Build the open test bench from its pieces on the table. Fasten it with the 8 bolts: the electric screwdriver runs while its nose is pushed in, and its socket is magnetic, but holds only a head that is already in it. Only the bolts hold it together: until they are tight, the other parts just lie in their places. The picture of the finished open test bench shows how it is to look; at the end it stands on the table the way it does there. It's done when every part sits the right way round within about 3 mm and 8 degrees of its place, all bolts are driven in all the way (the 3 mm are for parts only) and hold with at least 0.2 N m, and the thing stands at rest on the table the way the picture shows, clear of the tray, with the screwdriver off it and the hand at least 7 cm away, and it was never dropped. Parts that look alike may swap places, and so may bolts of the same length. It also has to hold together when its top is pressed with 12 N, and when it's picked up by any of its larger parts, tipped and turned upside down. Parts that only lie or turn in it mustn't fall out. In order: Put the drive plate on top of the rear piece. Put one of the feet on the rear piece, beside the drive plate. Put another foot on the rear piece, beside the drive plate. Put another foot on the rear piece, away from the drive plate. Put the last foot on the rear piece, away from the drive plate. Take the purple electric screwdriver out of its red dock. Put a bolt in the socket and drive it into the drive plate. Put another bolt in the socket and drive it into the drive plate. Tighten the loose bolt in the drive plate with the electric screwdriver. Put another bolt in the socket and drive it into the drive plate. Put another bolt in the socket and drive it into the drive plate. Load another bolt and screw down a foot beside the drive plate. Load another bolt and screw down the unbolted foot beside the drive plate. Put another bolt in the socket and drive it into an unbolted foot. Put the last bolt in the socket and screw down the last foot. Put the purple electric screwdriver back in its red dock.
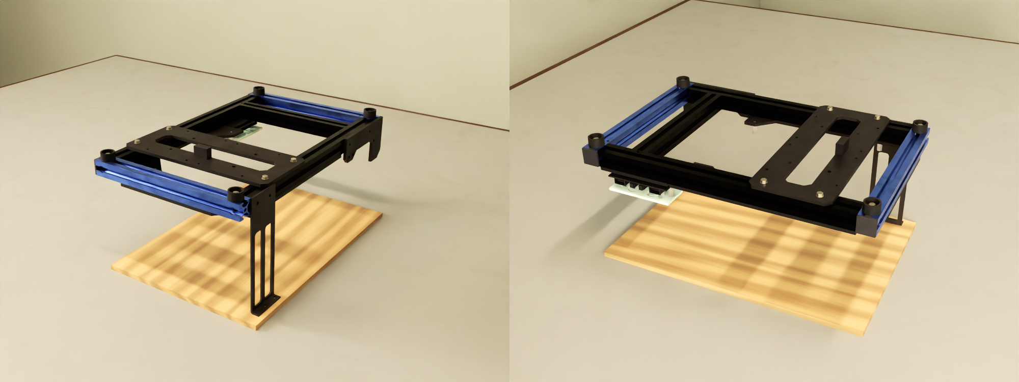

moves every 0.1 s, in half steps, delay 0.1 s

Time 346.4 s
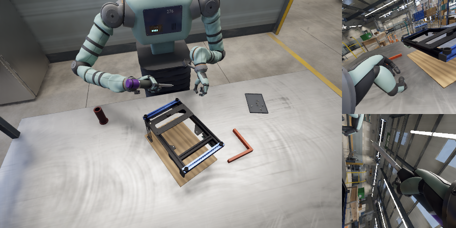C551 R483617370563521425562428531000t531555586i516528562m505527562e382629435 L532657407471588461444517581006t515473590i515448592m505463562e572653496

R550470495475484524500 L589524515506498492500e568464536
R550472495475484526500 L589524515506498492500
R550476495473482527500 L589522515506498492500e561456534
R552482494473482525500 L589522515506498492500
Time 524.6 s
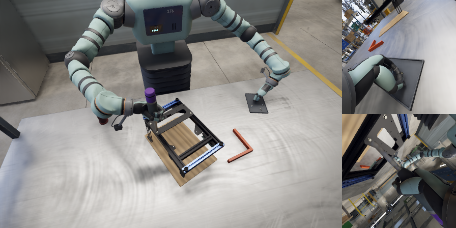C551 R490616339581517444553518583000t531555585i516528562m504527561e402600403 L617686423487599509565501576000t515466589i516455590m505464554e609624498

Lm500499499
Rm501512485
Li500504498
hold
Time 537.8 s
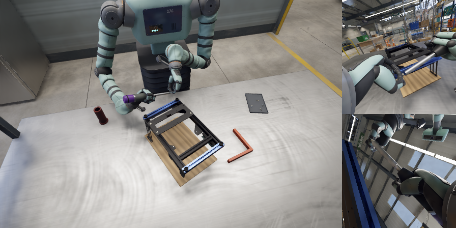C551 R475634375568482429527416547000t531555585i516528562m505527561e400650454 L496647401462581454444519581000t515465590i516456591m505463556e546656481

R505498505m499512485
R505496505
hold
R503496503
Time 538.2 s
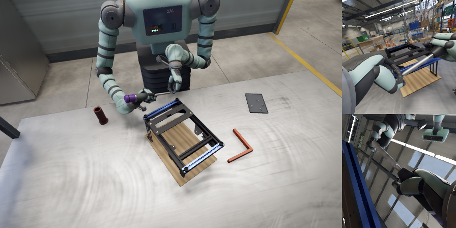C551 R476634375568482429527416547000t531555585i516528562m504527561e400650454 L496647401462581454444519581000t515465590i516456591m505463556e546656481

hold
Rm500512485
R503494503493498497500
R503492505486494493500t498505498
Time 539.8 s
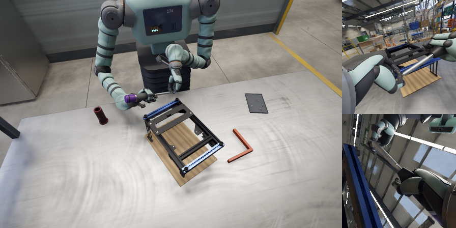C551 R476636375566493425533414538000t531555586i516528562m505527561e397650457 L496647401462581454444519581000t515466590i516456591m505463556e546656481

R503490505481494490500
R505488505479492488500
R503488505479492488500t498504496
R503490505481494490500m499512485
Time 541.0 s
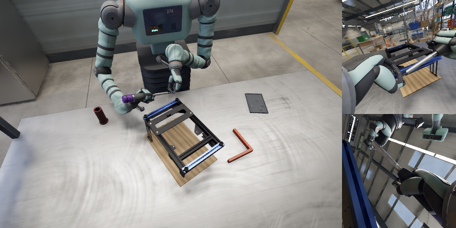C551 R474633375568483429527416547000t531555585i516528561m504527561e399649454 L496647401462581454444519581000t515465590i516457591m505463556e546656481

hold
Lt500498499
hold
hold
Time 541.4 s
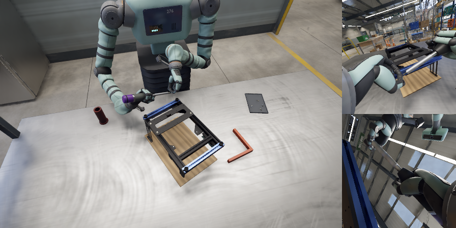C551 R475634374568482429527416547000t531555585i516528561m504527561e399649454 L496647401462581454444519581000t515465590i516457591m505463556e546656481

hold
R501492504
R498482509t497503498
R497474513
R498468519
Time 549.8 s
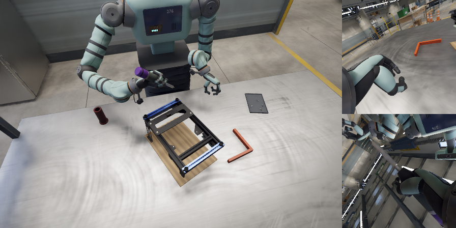C551 R492610377585489448542454578000t531555585i516528561m504527561e391632429 L550663412496592460406510532005t515473591i515448592m505463562e550658500

R548486502476488528500 L586522520510468500500e530496495
R548490502476486528500 L586522520511468502500
R548494502476488530500 L586520518509468502500e505500493
R548496504476488530500m501512485 L586522518509468502500
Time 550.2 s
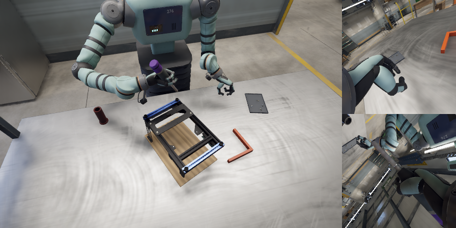C551 R503607377590497457541478588000t531555585i516528561m504527561e394620416 L570668416504594467401507509005t515473591i515448592m505463562e556657500

R548500504476488528500 L586520520509468502500e505500485
R546504502477488528500 L586520520509470504500
R543508501479490527500 L586522518509470504500
R537512502481490523500 L586524518509468504500e516496472
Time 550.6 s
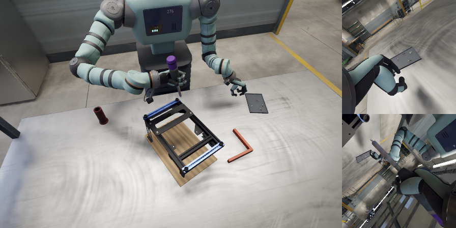C551 R514608377593508465535502594000t531555585i516528561m505527561e402608405 L589674419508597475401504486005t515473591i515448592m505463562e557657497

R530516504484492518500m500512485 L584524518509468504500
R521516503489496515500 L582520517507470505500
R513512503494498510500 L575516516505474505500e526492470
R505508503497498507500 L558512514505480503500
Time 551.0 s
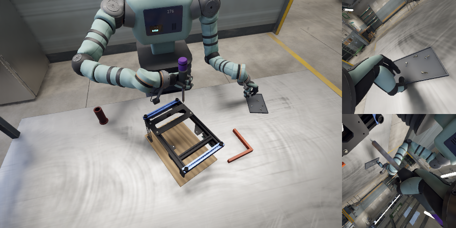C551 R521613377594515468529516594000t531555585i516528561m505527561e409602401 L608680423508598484407501463005t515473591i515448592m505463562e561656491

R501506504m499512485 L537506510504486501500
L518502506502492500500
L504498501500498500500
hold
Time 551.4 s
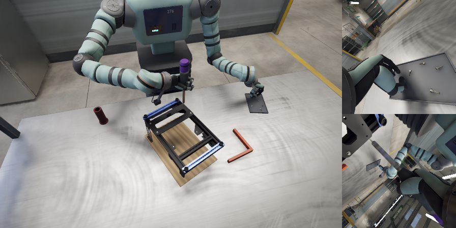C551 R521614377594517469528517594000t531555585i516528561m504527561e410601400 L615682424508599487411501455005t515473591i515448592m505463562e564655487

L498496502
hold
hold
hold
Rm500512485
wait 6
Rm501512485
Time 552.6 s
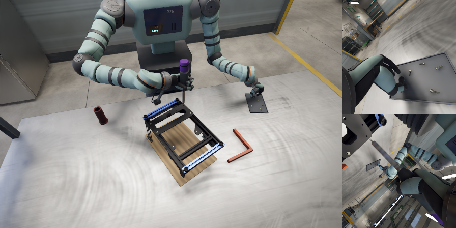C551 R521614377594517469528517594000t531555585i516528561m504527561e410601400 L615681424508599487411501455005t515473591i515448592m505463562e564655487

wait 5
Ri501509485m500512485
hold
hold
Rm499512484
hold
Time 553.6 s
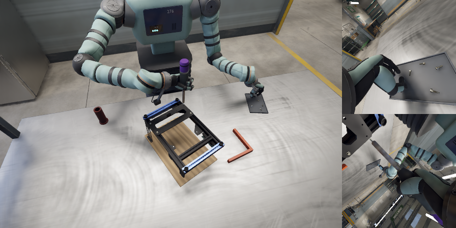C551 R521614377594517469528517594000t531555585i516529562m505527561e410601400 L615681424508599487411501455005t515473591i515448592m505463562e564655487

hold
Ri502509485m500512485
hold
hold
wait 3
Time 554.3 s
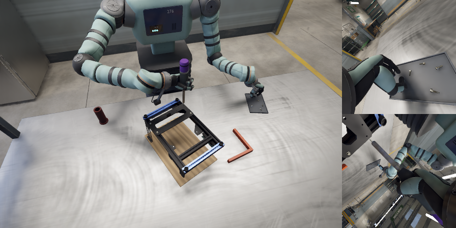C551 R521614377594517469528517594000t530555585i516529561m504527561e410601400 L615681424508599487411501455005t515473591i515448592m505463562e564655487

hold
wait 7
Rm501512485
hold
hold
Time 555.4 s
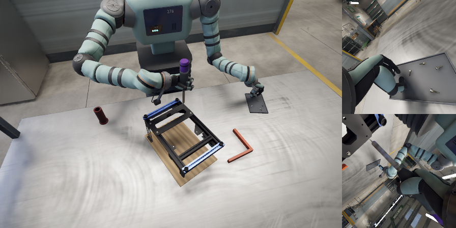C551 R521614377594517469528517594000t530555585i516529561m505527561e410601400 L615681424508599487411501455005t515473591i515448592m505463562e564655487

Ri502509485
Rm500512485
hold
R498498502
R498500500
R498504500
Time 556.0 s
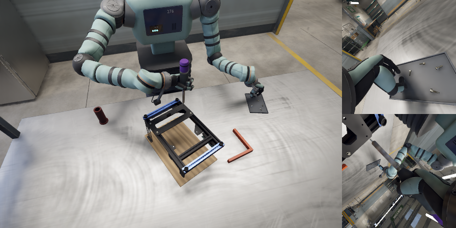C551 R521615377594517469528517594000t531555585i516529561m505527561e410601400 L615681424508599487411501455005t515473591i515448592m505463562e564655487

R498506502
R498504502
R498502502m499512485
R498502502
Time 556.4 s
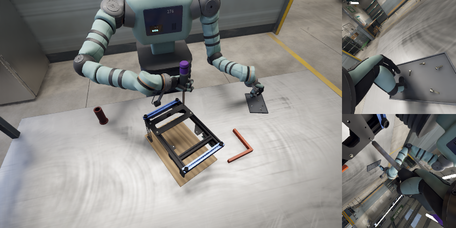C551 R521616377594516469528517594000t531555585i516529561m505527561e410602400 L615681424508599487411501455005t515473591i515448592m505463562e564655487

hold
R498500502
hold
R498498502
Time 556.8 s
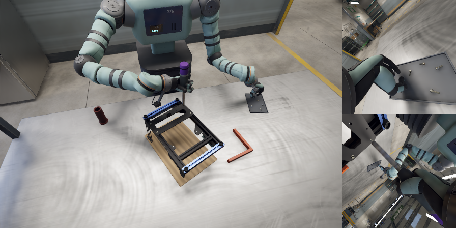C551 R521617377594517469528517594000t531555585i516529561m504527561e410603401 L615681424508599487411501455005t515473591i515448592m505463562e564655487

hold
hold
Rm500512486
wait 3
R498494502
hold
R498496502
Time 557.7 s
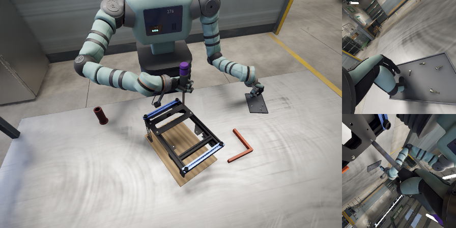C551 R521617377594517469528517594000t531555585i516529562m504527561e410603401 L615681424508599487411501455005t515473591i515448592m505463562e564655487

R498500502m501512485
hold
R498498502
R498498502
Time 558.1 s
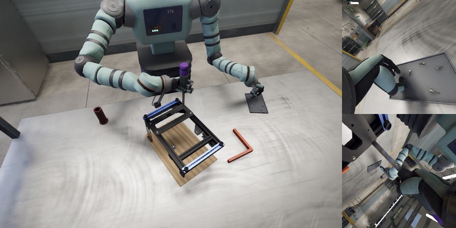C551 R521618376594517469528517594000t531555585i516529562m505527561e410603401 L615681424508599487411501455005t515473591i515448592m505463562e564655487

R498500502m500512485
R498500502i502509484
hold
hold
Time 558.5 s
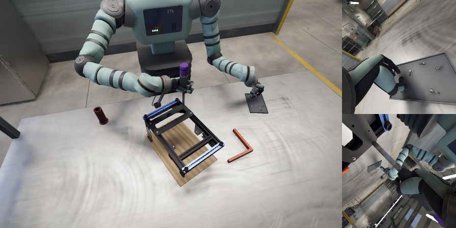C551 R521618377594517469528517594000t531555585i516528561m505527561e410604401 L615681424508599487411501455005t515473591i515448592m505463562e564655487

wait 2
Rt498503499m499512485
R498500502
R498502502
R500504502m500512485
R500504500
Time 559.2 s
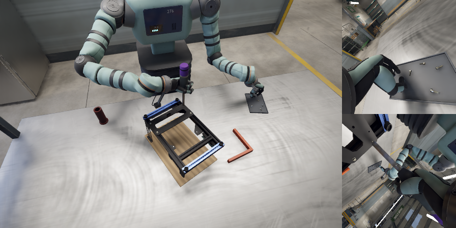C551 R521619377593517469528517594000t531555586i516528561m504527561e410603401 L615681424508599487411501455005t515473591i515448592m505463562e564655487

R500504500
R500504502t498504498
R500504502
hold
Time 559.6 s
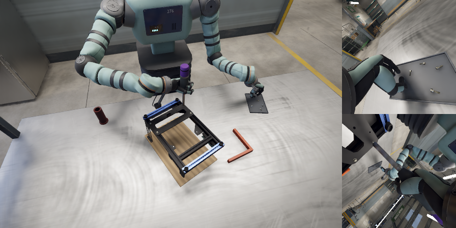C551 R521620377593518469528517594000t531555586i516528561m504527561e411604401 L615681424508599487411501455005t515473591i515448592m505463562e564655487

hold
R498502500t498504497
Rm501512485
hold
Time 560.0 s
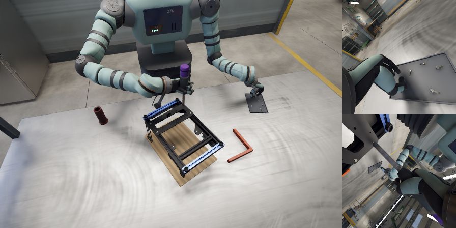C551 R521620376593518469528517594000t531555586i516528561m504527561e411604401 L615681424508599487411501455005t515473591i515448592m505463562e564655487

R498502502
hold
hold
hold
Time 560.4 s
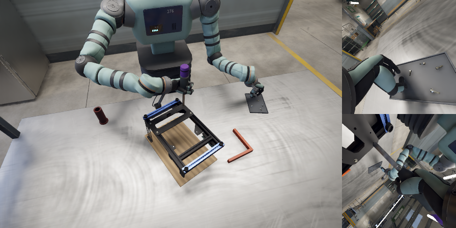C551 R521620376593518469528517594000t531555585i516528561m505527561e411604401 L615681424508599487411501455005t515473591i515448592m505463562e564655487

Rm500512485
hold
R500502502
R500504502
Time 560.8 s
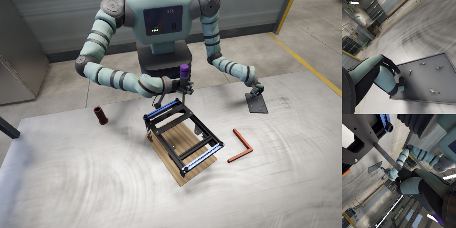C551 R521620376593518469528517594000t531555585i516528561m505527561e411604401 L615681424508599487411501455005t515473591i515448592m505463562e564655487

hold
hold
hold
hold
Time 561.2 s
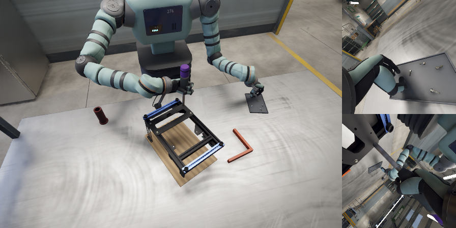C551 R522620376593518469528517594000t531555585i516528561m505527561e411604401 L615681424508599487411501455005t515473591i515448592m505463562e564655487

Rt498503499
hold
Re501518506
hold
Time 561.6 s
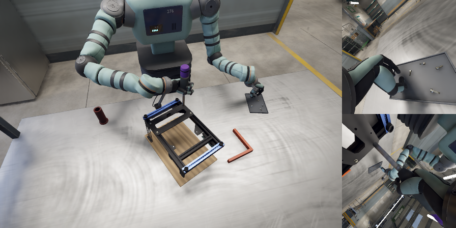C551 R521620376593518469528517594000t531555586i516528561m505527561e411604401 L615681424508599487411501455005t515473591i515448592m505463562e564655487

R498502502
hold
hold
hold
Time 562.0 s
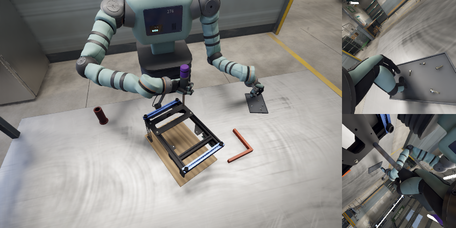C551 R521620377593518469528517594000t531555586i516528561m505527561e411605401 L615681424508599487411501455005t515473591i515448592m505463562e564655487

Ri503509484
R500502500
Rt498504498
R498502502
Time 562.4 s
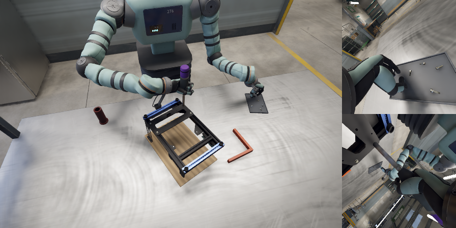C551 R521621376593518469528517594000t531555586i517528561m505527561e411605401 L615681424508599487411501455005t515473591i515448592m505463562e564655487

Ri502509484
Rm499512485
Rt497504497
R500504500
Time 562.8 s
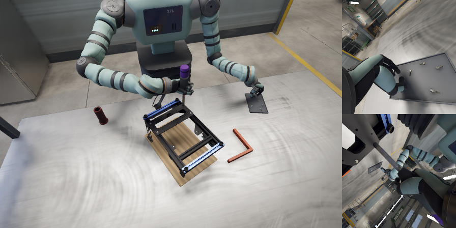C551 R521621377594518469528517595000t531555586i517528562m504527561e411605401 L615681424508599487411501455005t515473591i515448592m505463562e564655487

Rm500512485
R498502502
hold
hold
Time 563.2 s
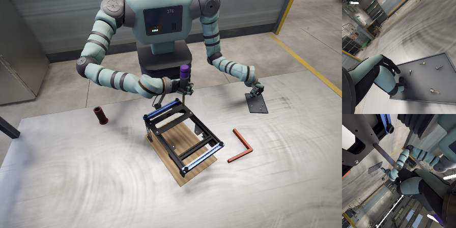C551 R521621377593518469528517594000t531555585i516528561m504527561e411605401 L615681424508599487411501455005t515473591i515448592m505463562e564655487

hold
Rm501512485
hold
hold
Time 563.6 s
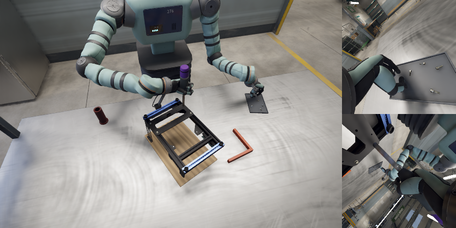C551 R521621377593518469528517594000t531555585i516528561m505527561e411605401 L615681424508599487411501455005t515473591i515448592m505463562e564655487

hold
Rt498503499
R500500500
R498484502
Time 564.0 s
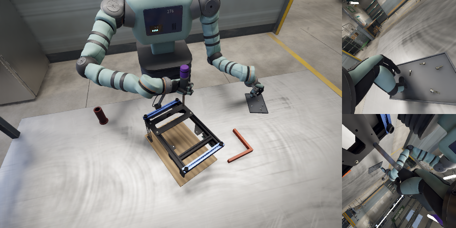C551 R521621376593518469528517594000t531555585i516528561m505527561e411605401 L615681424508599487411501455005t515473591i515448592m505463562e564655487

R497466503i502509484
R497470503
hold
Rt498504498
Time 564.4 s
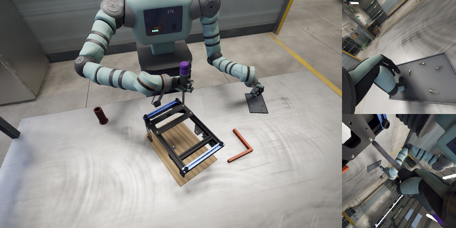C551 R521616376593517469528517594000t531555586i516528561m505527561e410604401 L615681424508599487411501455005t515473591i515448592m505463562e564655487

hold
hold
R500496502500500500500m499512485
hold
hold
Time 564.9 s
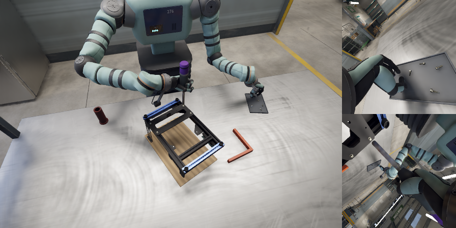C551 R521616377594516469528517594000t531555586i516528561m505527561e410604401 L615681424508599487411501455005t515473591i515448592m505463562e564655487

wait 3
Ri501509484
hold
Rm500512485
hold
Ri502509484
hold
Rm501512485
Rt498504497
hold
hold
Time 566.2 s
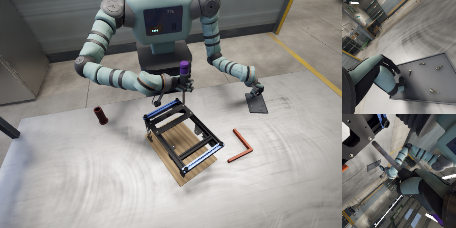C551 R521616377594516469528517594000t531555585i516528561m505527561e410604401 L615681424508599487411501455005t515473591i515448592m505463562e564655487

hold
hold
hold
hold
Rm500512484
hold
hold
Rt498504499m499512485
hold
hold
hold
hold
hold
Rt497504497m500512485
hold
hold
hold
hold
hold
Rm501512485
hold
hold
Ri502509484
Rm500512485
Rt498504498
hold
hold
hold
hold
hold
hold
Rm499512485
hold
hold
hold
hold
Rm500512485
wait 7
Rm501512485
hold
hold
hold
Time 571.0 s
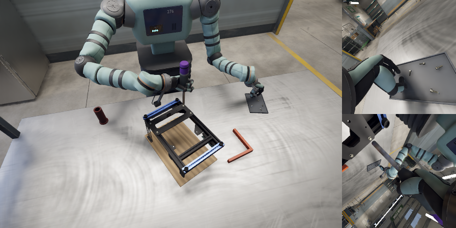C551 R521616377594516469528517594000t531555586i516528561m504527561e410604401 L615681424508599487411501455005t515473591i515448592m505463562e564655487

hold
Rm500512485
hold
hold
hold
hold
hold
Rm499512485
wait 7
L500498500
Rm501512486 L502500498
L501500496
L503500495
L503502495
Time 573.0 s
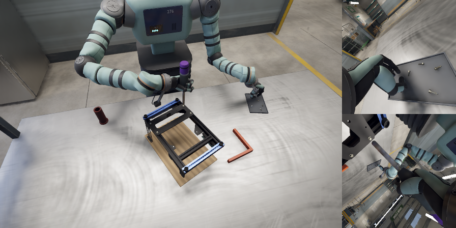C551 R521616377594516469528517594000t531555586i516529562m505527561e410604401 L615682423508599487411501455005t515473591i515448592m505463562e565655487

Rm500512485 L503504493
Rt499504497 L503502493
L503502493
L503504493
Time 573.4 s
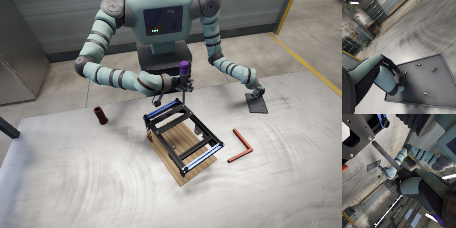C551 R521616377594516469528517594000t531555585i516529562m505527561e410604401 L616683422508599487411501455005t515473591i515448592m505463562e566655485

Rt498503498 L501504496
Ri502509484 L500506498
Rm499512485 L500506498
L500504500
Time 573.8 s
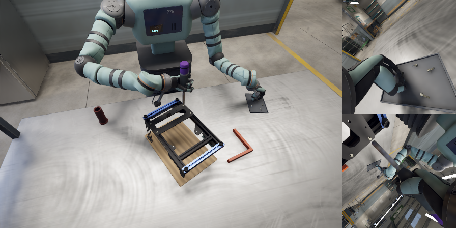C551 R521616377594516469528517594000t531555585i516528561m505527561e410604401 L617685420508599487411501455005t515473591i515448592m505463562e566654485

L498504502
Rt498503499 L498504502
L500496502t500501500
Rm500512485 Li500499500
